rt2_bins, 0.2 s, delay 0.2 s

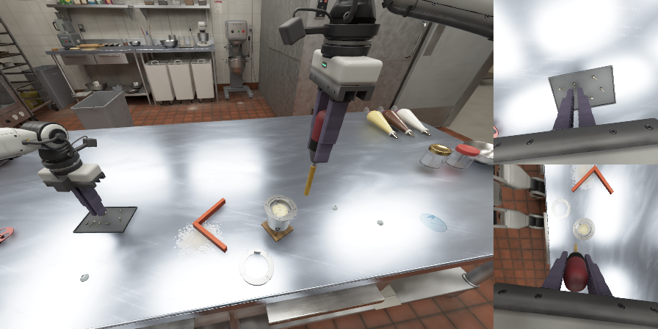R 473 -142 299, 0 -1 -100, 100 3 0, 36. L 532 459 37, -2 0 -100, -4 -100 0, 9. Base. Head 0 37. Camera 157 0 503, 79 0 -61, 0 -100 0

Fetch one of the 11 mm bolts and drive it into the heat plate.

0 134 160 119 127 128 115 204 128 128 128 128 128 128 236 128 128 128 128 128
